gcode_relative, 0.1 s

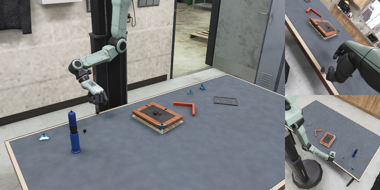R 298 -306 62, 9 0 -100, 91 41 8, 19, tips 22 29 129, 23 83 130, 8 52 90, -13 49 79. Base. Camera 1615 -898 836, -74 51 -44, 56 83 1

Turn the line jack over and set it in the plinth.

G91 G1 X-3.0 Y-0.8 Z-1.7 A0.3 B-1.2 C3.6 S19.4
